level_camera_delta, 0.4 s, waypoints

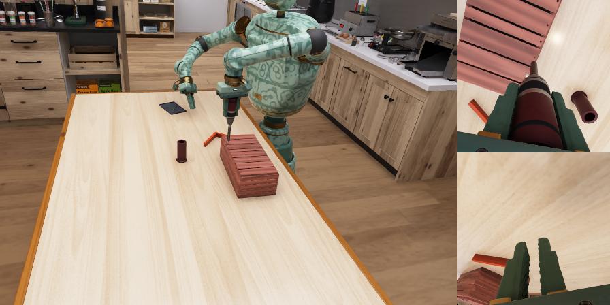R -137 744 1718, 31 81 -50, 40 37 84, 12. L 48 560 1254, 0 100 0, -92 0 -38, 34. Base. Camera 1575, 4 51 86, 100 -7 0

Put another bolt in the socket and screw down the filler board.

R464506538543567485500 L500499500500500500466 B500500500
